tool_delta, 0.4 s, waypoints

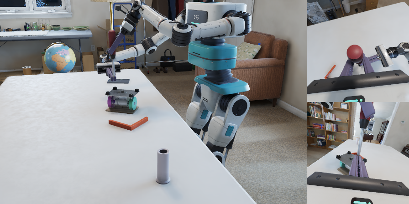R -211 422 1515, 30 18 -94, -95 0 -31, 3. L -216 274 1503, -57 81 -8, -13 0 99, 30. Base. Camera 572, 0 34 94, 100 0 0

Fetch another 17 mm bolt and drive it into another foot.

R502500500500501500501 L497500505500500500470 B500500500
